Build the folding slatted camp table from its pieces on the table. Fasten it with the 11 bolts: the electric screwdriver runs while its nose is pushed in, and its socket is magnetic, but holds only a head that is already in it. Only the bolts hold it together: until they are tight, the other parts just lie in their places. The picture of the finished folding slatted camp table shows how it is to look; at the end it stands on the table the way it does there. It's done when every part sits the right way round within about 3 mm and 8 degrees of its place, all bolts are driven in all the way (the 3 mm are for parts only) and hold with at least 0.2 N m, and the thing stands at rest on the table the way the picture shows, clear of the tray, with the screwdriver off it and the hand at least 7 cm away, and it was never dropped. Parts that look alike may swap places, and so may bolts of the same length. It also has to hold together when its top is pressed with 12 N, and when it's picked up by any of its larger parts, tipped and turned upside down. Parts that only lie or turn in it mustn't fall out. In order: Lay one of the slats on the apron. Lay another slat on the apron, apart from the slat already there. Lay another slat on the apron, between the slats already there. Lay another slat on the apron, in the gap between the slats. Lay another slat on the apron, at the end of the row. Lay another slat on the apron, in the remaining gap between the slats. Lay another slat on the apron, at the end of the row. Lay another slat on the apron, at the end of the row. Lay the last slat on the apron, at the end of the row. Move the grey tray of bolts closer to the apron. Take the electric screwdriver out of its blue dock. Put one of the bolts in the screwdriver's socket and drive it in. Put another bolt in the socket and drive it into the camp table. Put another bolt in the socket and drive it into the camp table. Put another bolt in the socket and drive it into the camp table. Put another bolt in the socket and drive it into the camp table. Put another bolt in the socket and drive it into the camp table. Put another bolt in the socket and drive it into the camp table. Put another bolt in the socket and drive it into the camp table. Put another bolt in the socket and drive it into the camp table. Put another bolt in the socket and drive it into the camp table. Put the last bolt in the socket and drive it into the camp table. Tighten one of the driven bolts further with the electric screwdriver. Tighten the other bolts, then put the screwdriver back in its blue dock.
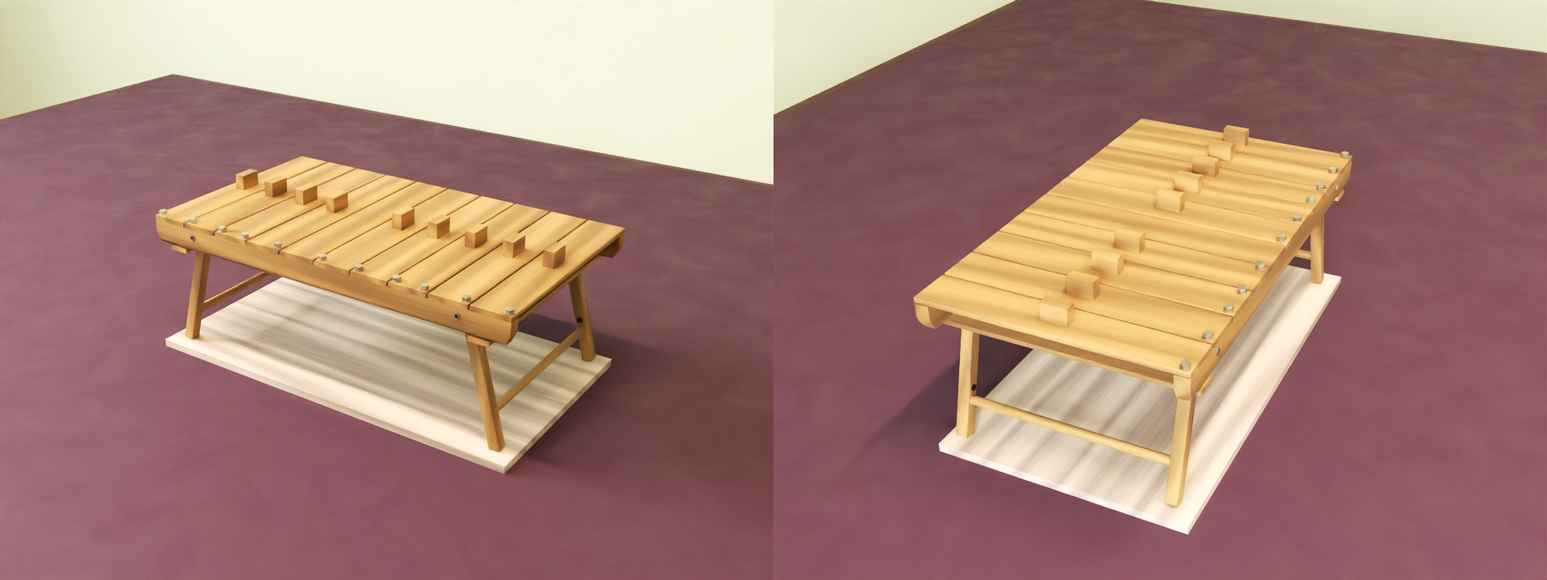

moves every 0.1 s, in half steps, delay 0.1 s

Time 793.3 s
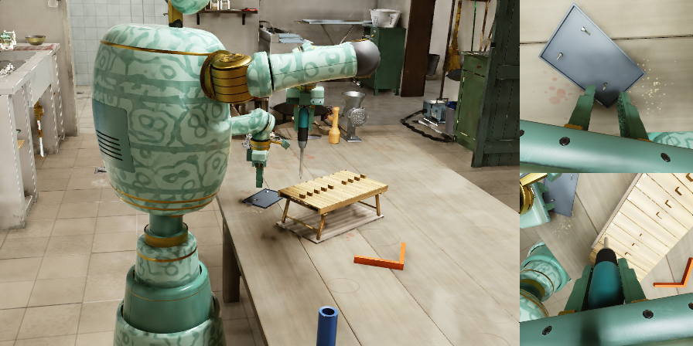C520 R538613666500600501600500496031e565548599 L506671698499600501493501400030e435625709

R499500499 L494506500500506500500
R497502500 L487514501500510500495
R496506501 L480528502500514500500
R497508503 L474538502499516499495
R499510501 L479542501499512499500
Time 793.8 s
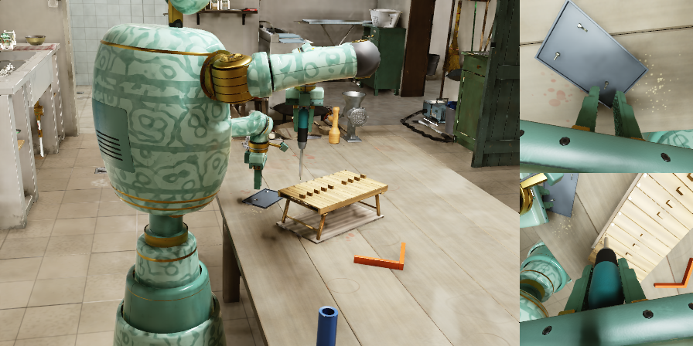C520 R537614666500600501600500496031e565549599 L504675698499600501486501401020e433626710

R499510501 L487536501500508500495
R497506500 L494526500
R497504500 L496516498
hold
R500498500
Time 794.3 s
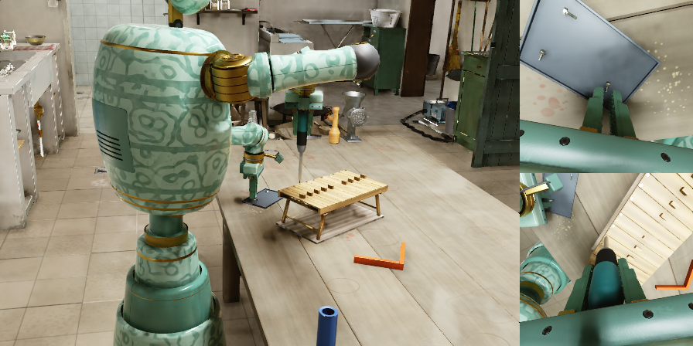C520 R537617666500600501600500496031e565550600 L501683698499600500479500402010e429627710

hold
L500500500500500500503
R499498499
L499498499500500500497
hold
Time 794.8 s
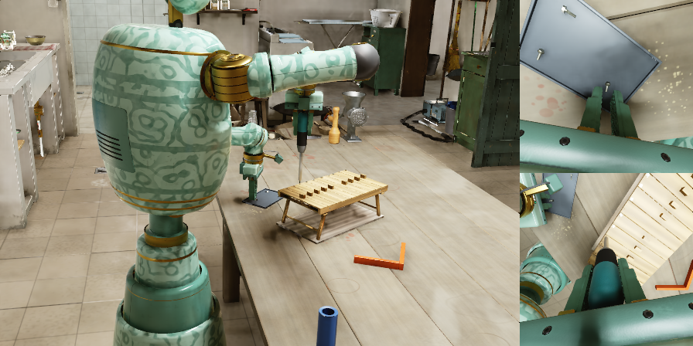C520 R537617666500600501600500496031e565550600 L501683698499600500479500402012e429627710

hold
R499502501 L500500500
R499504501
R497504500
hold
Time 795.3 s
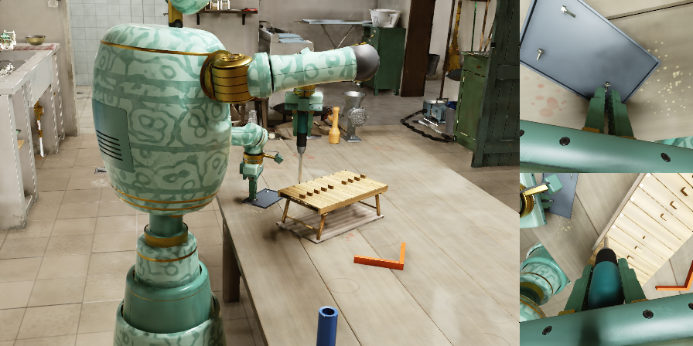C520 R537618667500600501600500496031e565551600 L501683698499600500479500402007e429627710

R499500499
R499500499
R500502497
hold
R501500499
